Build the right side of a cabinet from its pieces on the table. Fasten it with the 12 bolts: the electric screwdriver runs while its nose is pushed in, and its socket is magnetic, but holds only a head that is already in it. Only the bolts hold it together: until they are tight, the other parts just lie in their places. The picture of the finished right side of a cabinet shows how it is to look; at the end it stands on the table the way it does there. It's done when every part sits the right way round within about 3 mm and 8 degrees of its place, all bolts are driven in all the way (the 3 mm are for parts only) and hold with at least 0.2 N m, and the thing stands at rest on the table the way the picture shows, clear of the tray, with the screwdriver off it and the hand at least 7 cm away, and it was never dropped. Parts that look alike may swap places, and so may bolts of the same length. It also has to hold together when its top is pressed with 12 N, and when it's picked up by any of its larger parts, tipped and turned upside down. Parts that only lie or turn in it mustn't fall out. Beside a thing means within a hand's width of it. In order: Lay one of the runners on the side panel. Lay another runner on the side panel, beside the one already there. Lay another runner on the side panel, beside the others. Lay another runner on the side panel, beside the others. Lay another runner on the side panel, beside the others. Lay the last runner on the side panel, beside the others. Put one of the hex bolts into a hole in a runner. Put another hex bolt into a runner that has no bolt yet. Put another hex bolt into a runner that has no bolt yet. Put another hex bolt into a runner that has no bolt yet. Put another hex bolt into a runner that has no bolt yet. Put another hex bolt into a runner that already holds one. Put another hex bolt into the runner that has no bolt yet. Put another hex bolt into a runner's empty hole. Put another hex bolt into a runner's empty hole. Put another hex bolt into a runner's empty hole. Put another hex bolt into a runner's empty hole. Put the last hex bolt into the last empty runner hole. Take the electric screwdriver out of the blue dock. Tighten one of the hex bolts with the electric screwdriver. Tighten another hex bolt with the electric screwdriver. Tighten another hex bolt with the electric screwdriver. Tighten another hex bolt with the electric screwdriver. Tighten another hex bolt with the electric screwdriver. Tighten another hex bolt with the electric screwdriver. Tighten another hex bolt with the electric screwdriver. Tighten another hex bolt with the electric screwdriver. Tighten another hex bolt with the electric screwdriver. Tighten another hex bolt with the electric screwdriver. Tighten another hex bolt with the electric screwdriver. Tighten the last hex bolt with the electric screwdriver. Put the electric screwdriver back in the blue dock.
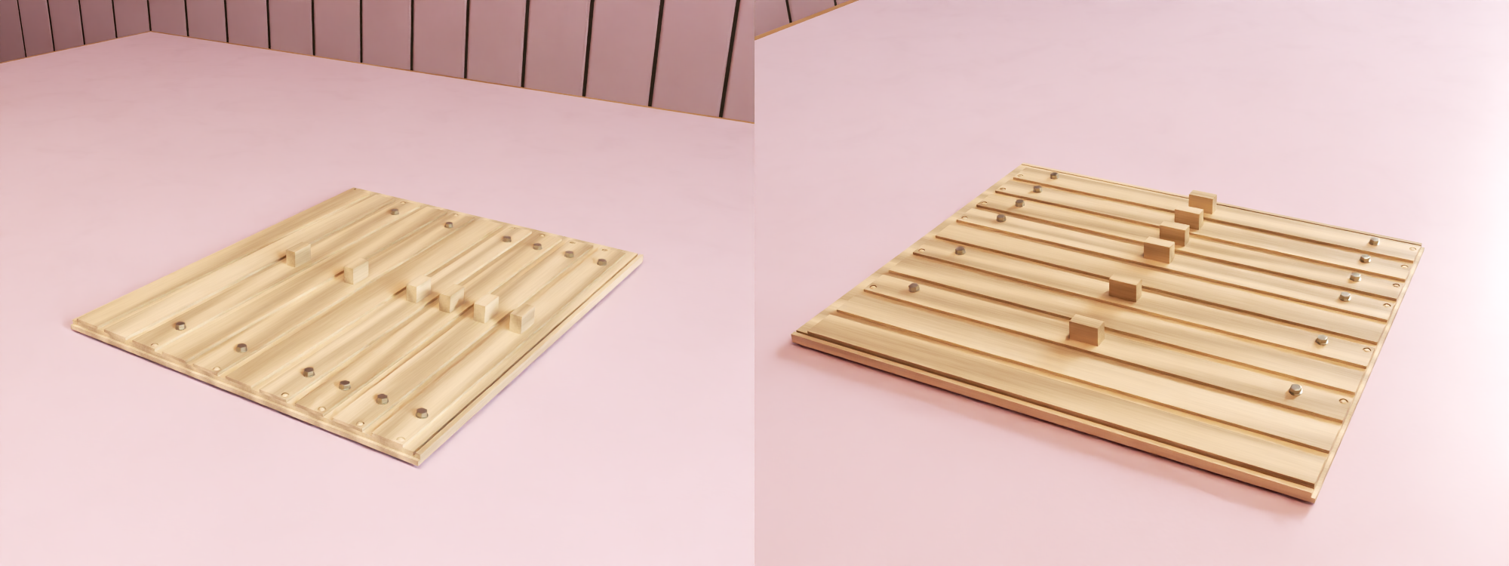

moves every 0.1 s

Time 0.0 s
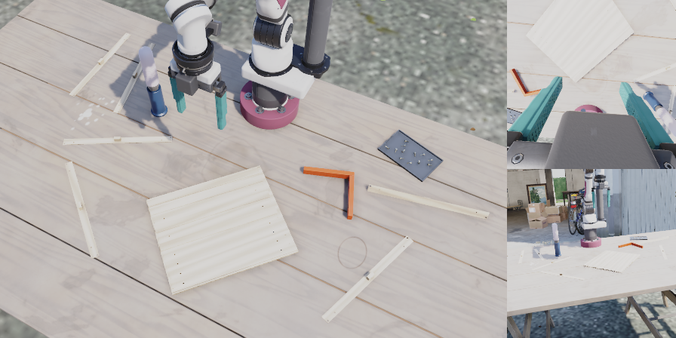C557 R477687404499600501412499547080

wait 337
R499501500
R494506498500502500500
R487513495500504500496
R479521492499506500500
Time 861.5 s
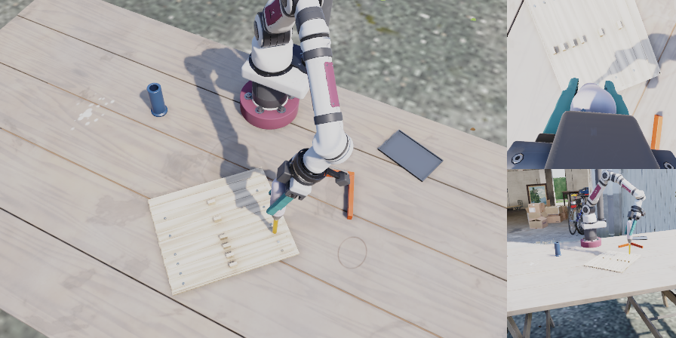C557 R512734382461592505514500599035

R500505500
R499504500
hold
R500503500
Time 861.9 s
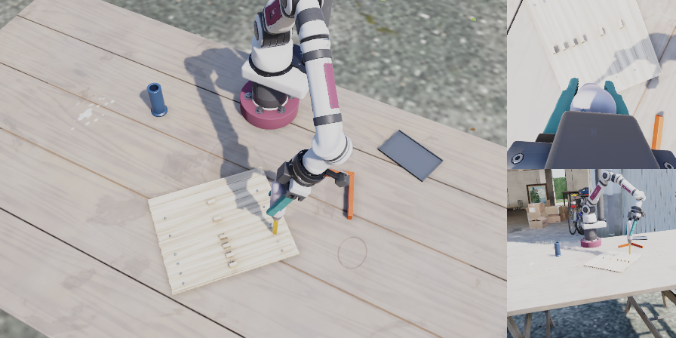C557 R512735382461592505514500599035

hold
R500503500
hold
R499503500
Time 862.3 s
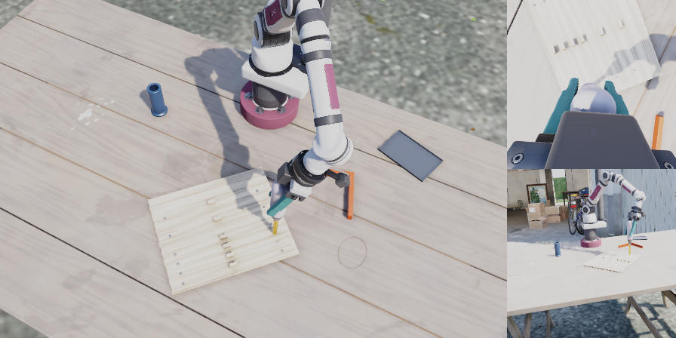C557 R512735382461592505513500599035

hold
R500503501
R500503500
R500503500
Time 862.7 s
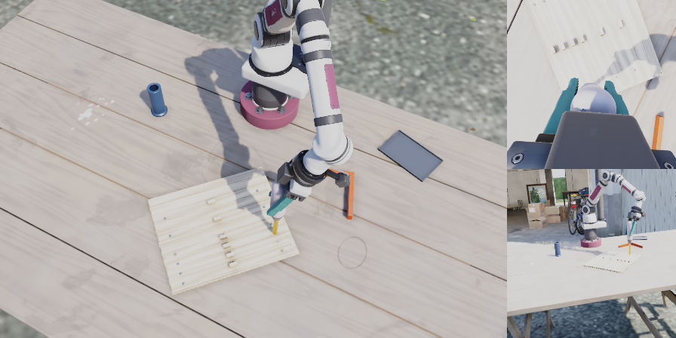C557 R512735382461592505513500599035

hold
hold
hold
R500503501
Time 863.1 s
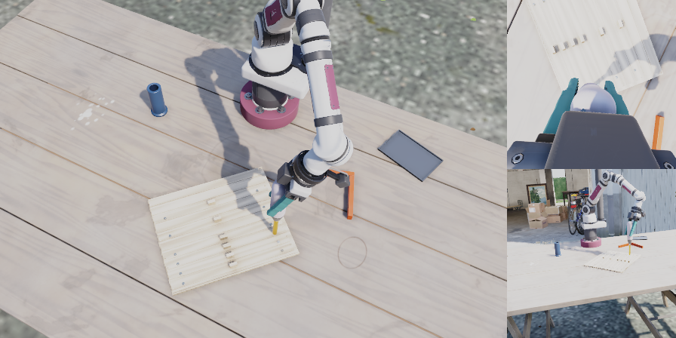C557 R512735382460592505513500599035

R500504501
hold
R499503500
hold
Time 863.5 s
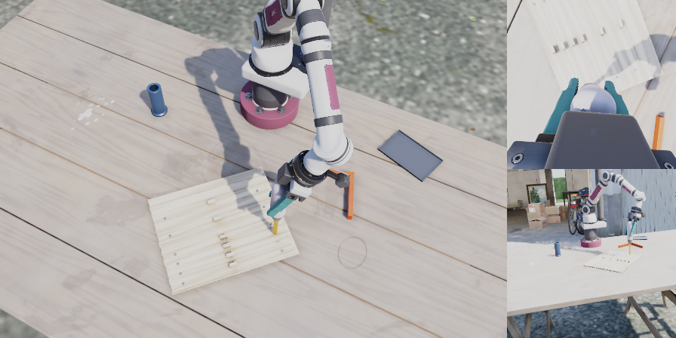C557 R512736382461592505513500599035

hold
hold
R500504500
hold
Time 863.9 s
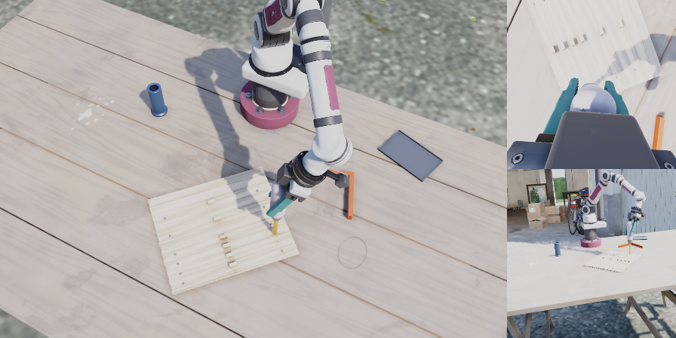C557 R512736382461592505513500599035

hold
hold
hold
hold
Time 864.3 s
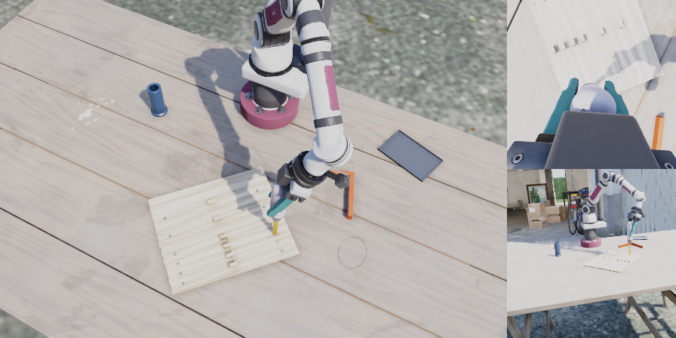C557 R512736382460592505512500599035

hold
hold
hold
hold
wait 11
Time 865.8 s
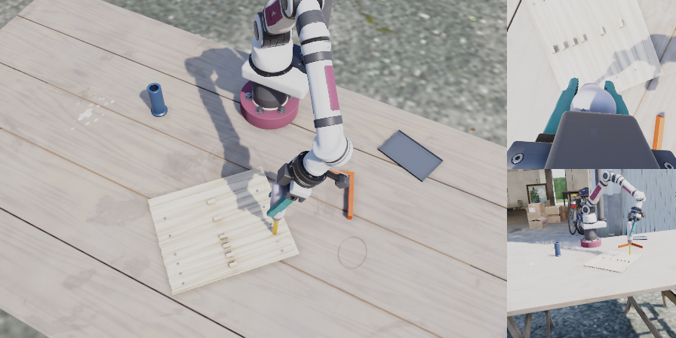C557 R512736382460592505513500599035

hold
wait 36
R499503500500500499500
R496500501500500496500
R492498502499500493500
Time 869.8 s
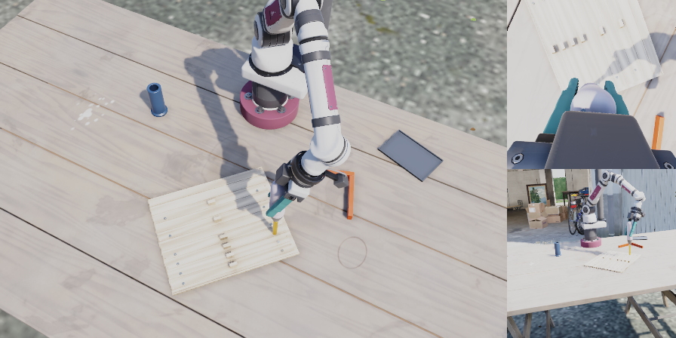C557 R512736382462592505513500599035

R490500502499500492500
R488501501499500491500
R486503502499500490500
R485504502499500490500
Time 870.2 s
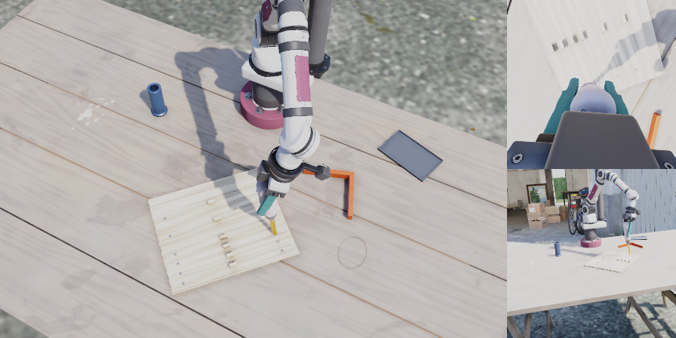C557 R506736383479598503513500599035

R485504502499501490500
R486504502499501491500
R487504502499500492500
R487504502499500493500
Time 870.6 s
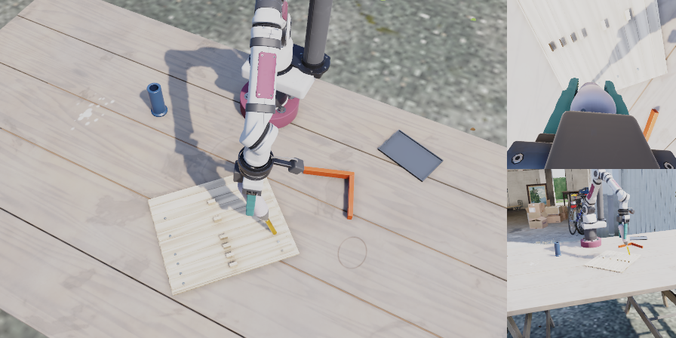C557 R500738383498600501513500599035

R489504502499500494500
R491503502499500495500
R493500501500501498500
R497496500
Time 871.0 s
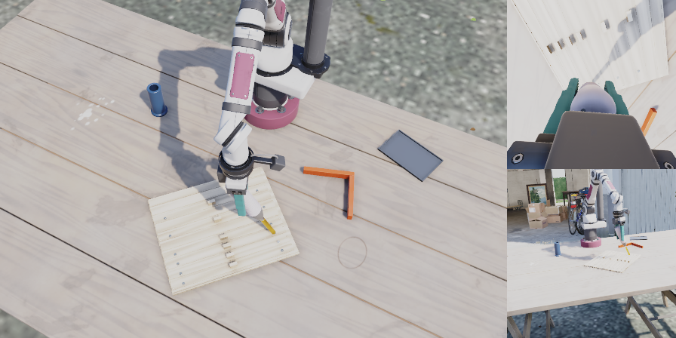C557 R497739384507600499514500599035

R504489497501501505500
R512484494502501510500
R521482491503500516500
R527482488503500519500
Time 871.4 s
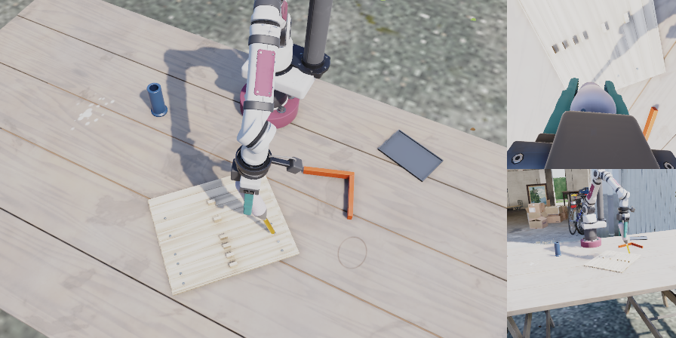C557 R500734382495600502515499599035

R530485487502500520500
R529490488502500518500
R521494492501500512500
R512498496501499507500
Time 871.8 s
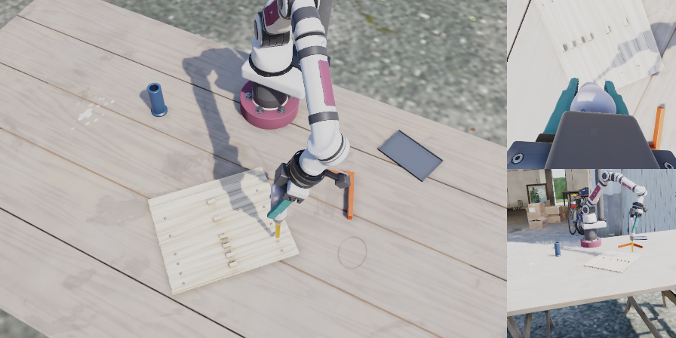C557 R513729377465594505515500599035

R505499498
hold
hold
hold
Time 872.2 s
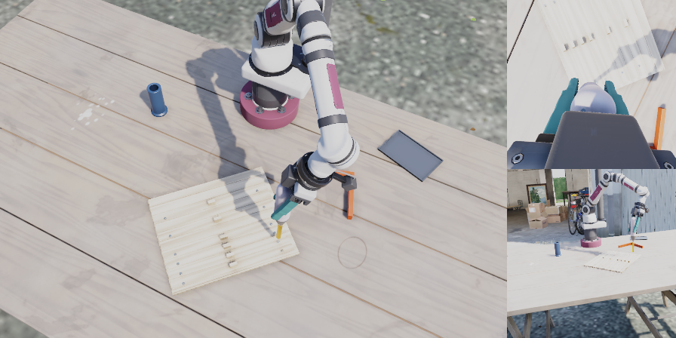C557 R515729376463593506515500599035

hold
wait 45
R500499499500498500500
R499500497501490499500
R499501494502484498500
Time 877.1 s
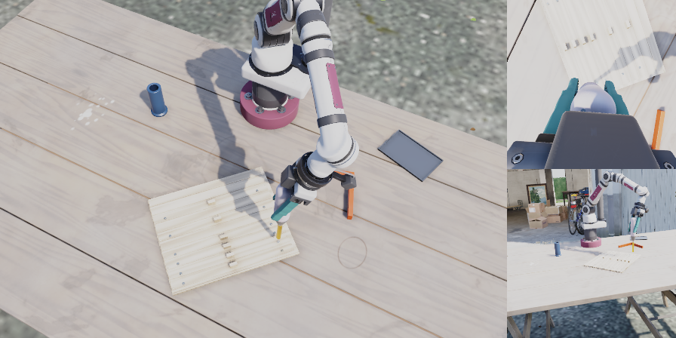C557 R514729376463593505511499599035

R500501493503483499500
R501501493504483501500
R503502492505485501500
R503503492505487500500
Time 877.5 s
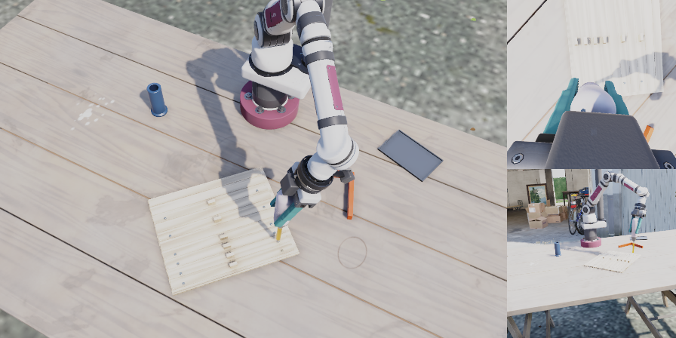C557 R515730373462593501483492598035

R503504491505489500500
R503505490506490500500
R504505490507491501500
R503504491506494501500
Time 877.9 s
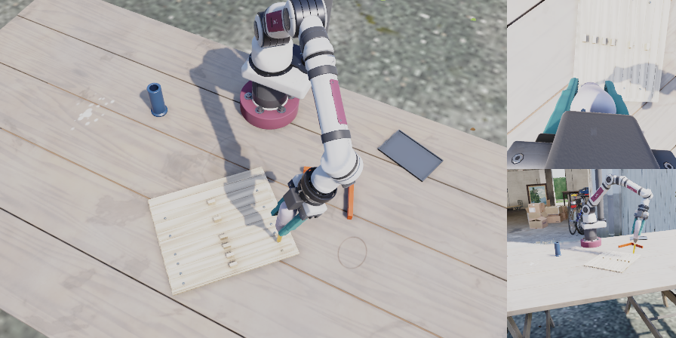C557 R516733369461592504468483593035

R502502495503497500500
hold
R500499500
hold
hold
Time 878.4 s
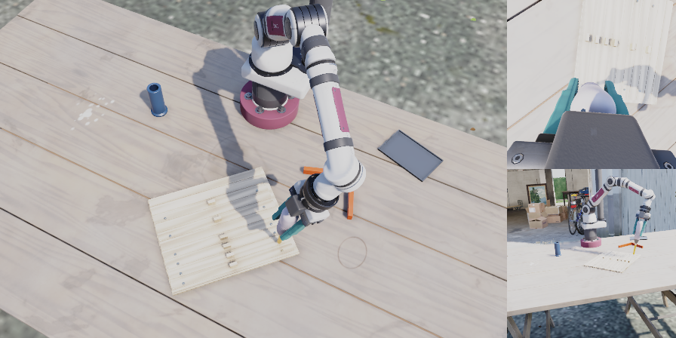C557 R517734367461592505466480592035

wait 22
R500500500
R500501501
R500501501
R500500501
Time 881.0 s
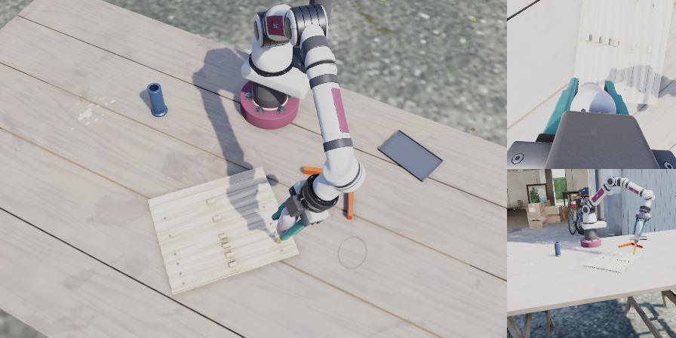C557 R517734367461592505466480592035

R500500501
hold
R500501500
hold
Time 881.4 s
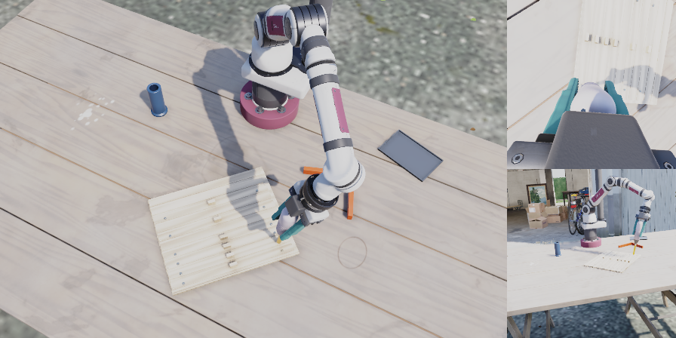C557 R517734368461592505465480592035

R499501501
R499502501
hold
R500502501
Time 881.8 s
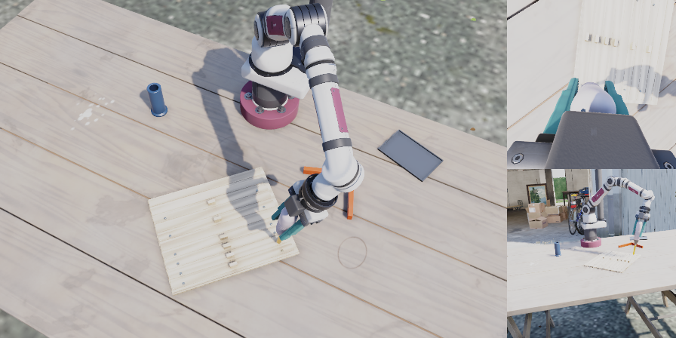C557 R516735368462592505466480592035

hold
R500502501
hold
hold
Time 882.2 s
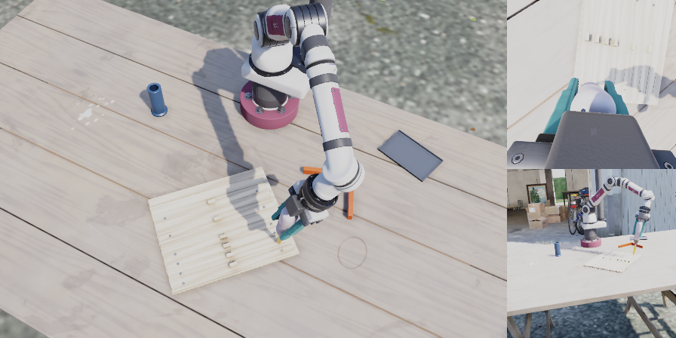C557 R516735368461592505466481592035

hold
R500502500500500500500
hold
hold
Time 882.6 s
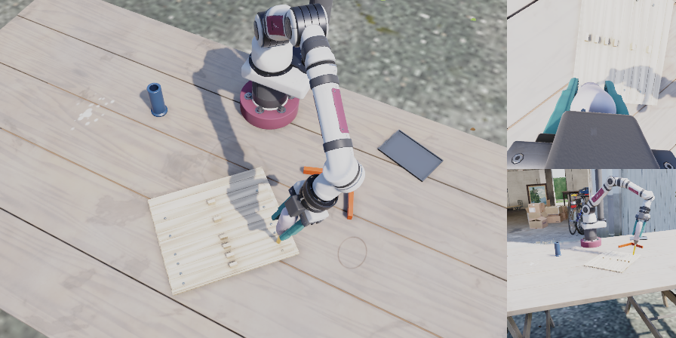C557 R516735368461592505466480592035

hold
hold
hold
hold
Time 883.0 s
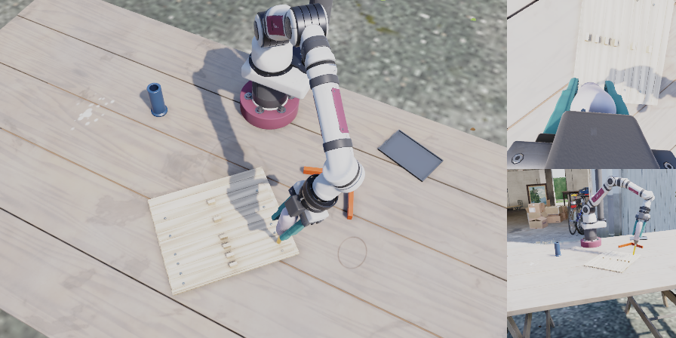C557 R516735368461592505466480592035

hold
hold
hold
hold
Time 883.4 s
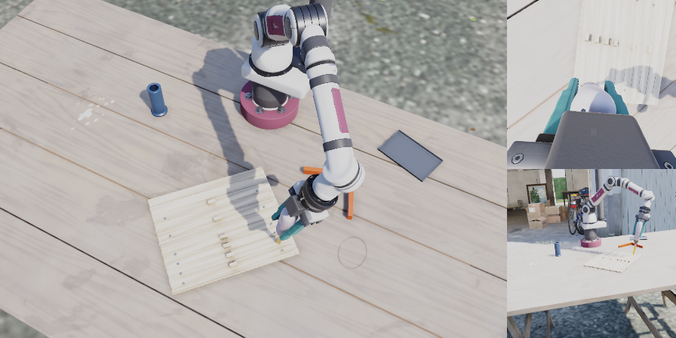C557 R516735368461592505466480592035

hold
hold
hold
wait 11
R499500502499503500500
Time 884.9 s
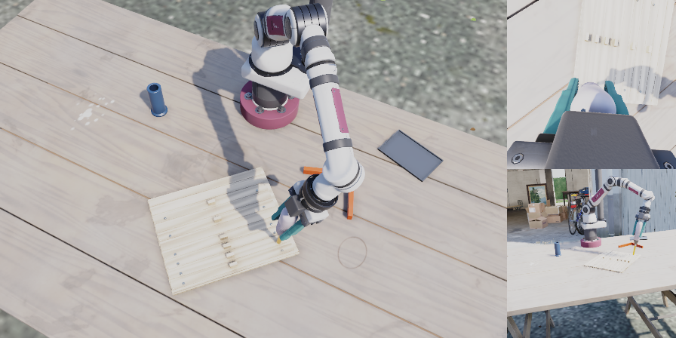C557 R516735368461592505466480592035

R498498505497508501500
R497498507495512501500
R497498508495514501500
R498498508495514501500
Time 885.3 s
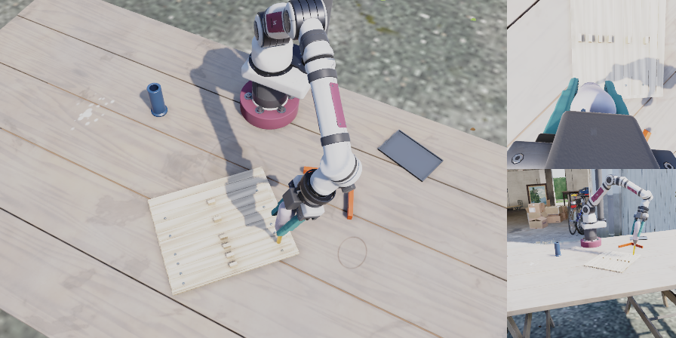C557 R515734370461592505481487597035

R498499508495514500500
R498499508496513500500
R499499508496513500500
R499500508496514500500
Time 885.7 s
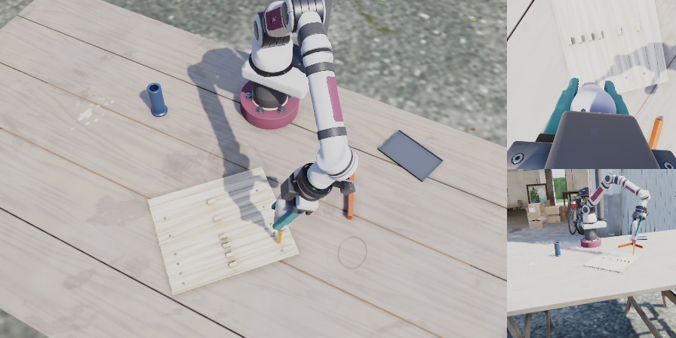C557 R515734374463593505501495600035

R499500508496514499500
R499500507497511499500
hold
R500500501500501500500
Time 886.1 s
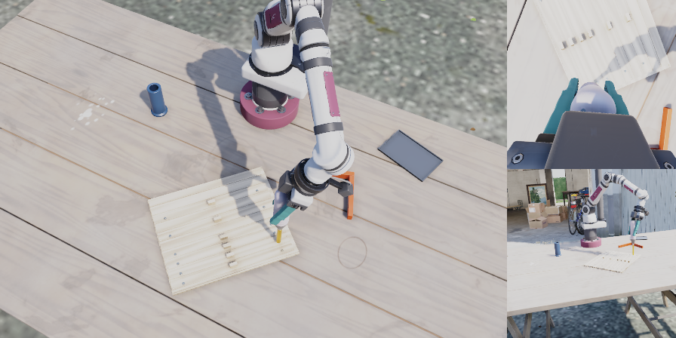C557 R514734376464593506517500599035

hold
hold
hold
hold
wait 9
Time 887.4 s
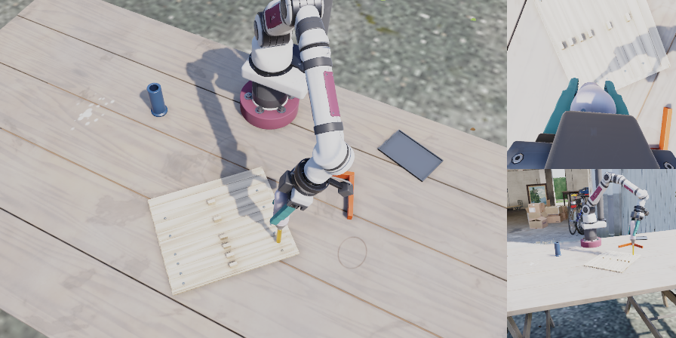C557 R514734376464593506517500599035

hold
hold
hold
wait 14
R500501500
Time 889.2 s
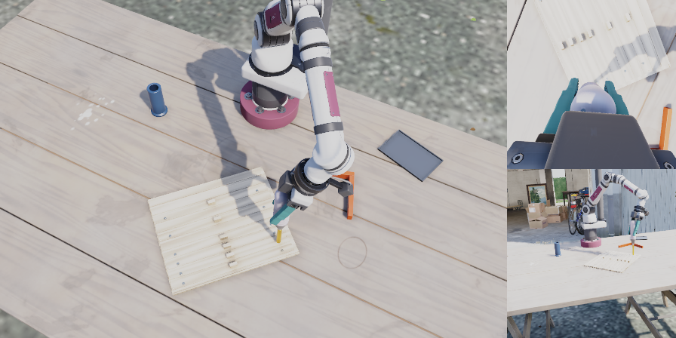C557 R514734376464593506517500599035

R500502500
R500503500
R500504500
R500504501
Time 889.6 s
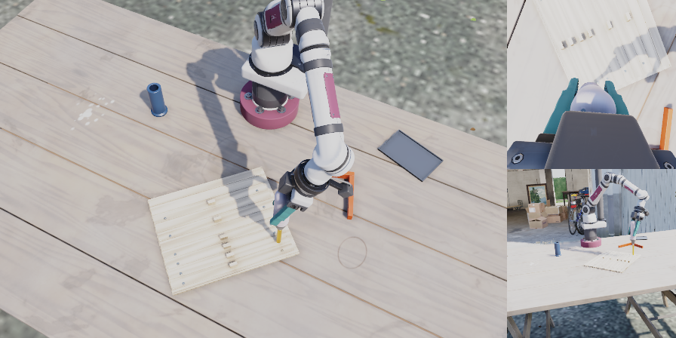C557 R514735376464593506517500599035

hold
R500503500
hold
hold
